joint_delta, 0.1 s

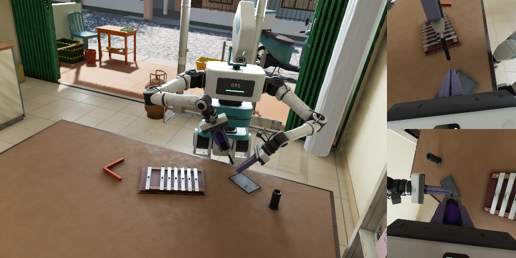R joints 81 41 -75 106 -81 74 62, 445 -50 962, 0 49 -87, 2 -87 -49, 30. L joints 61 44 -76 101 -83 55 -51, 447 39 840, 0 -66 -75, -99 8 -7, 2. Torso joints 342. Base. Camera 1704 -251 1703, -89 3 -46, -2 100 9

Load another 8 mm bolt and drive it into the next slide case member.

R490491491503482485515490 L487502510489526488521502 B500500500
